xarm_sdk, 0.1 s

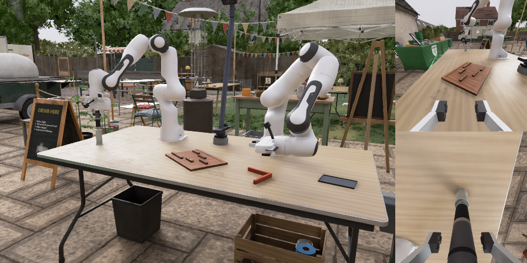R 380 -706 204, 3 0 -100, -1 -100 0, 56. L 449 351 147, 1 -100 -4, -100 -1 0, 40. Camera 1811 738 511, -87 -44 -21, -45 89 0
right.set_servo_cartesian([379.6, -706.0, 203.5, -179.8, -1.5, -0.4])
right.set_gripper_position(598)
left.set_servo_cartesian([449.0, 351.3, 147.4, -176.7, -87.4, -92.9])
left.set_gripper_position(421)

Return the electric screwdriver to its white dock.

right.set_servo_cartesian([379.6, -706.0, 205.0, -179.7, -1.4, -0.4])
left.set_servo_cartesian([449.0, 351.5, 147.4, -176.8, -87.4, -92.7])
